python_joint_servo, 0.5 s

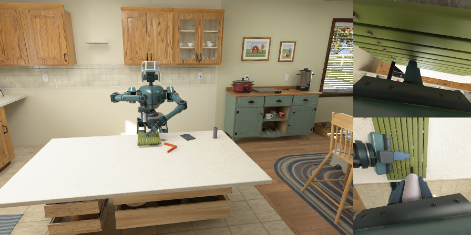R joints 96 29 -89 98 -84 93 -120, 452 -88 950, 0 0 -100, 17 -99 0, 33. L joints 79 18 -103 70 -46 44 -71, 506 -66 811, -11 -73 -67, 99 -14 0, 0. Torso joints 332. Base. Camera 2499 -85 1568, -95 14 -29, 15 99 0
right.servo_j([1.681, 0.510, -1.552, 1.718, -1.459, 1.627, -2.101])
right.gripper.move(0.033)
left.servo_j([1.386, 0.309, -1.796, 1.222, -0.809, 0.768, -1.246])
left.gripper.move(0.000)
torso.move(0.332)
base.move(0.000, 0.000, 0.000)

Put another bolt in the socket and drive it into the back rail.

right.servo_j([1.675, 0.510, -1.557, 1.722, -1.467, 1.620, -2.098])
right.gripper.move(0.001)
left.servo_j([1.386, 0.308, -1.796, 1.221, -0.809, 0.769, -1.246])
